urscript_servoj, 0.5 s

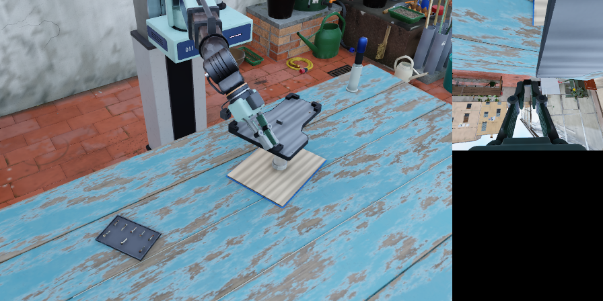R joints 22 90 60 60 32 -54 130, 747 -172 232, 69 19 -69, -29 96 -3, 12. Torso joints 665. Base. Camera 1348 -706 878, -63 42 -65, 55 83 0
servoj([0.3803, 1.5634, 0.060, 0.060, 0.5624, -0.9507, 2.2740])
rq_move(223)
set_torso([0.665])
set_base([0.000, 0.000, 0.0000])

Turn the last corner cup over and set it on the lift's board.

servoj([0.3422, 1.5254, 0.058, 0.058, 0.6435, -0.8716, 2.2376])
rq_move(255)
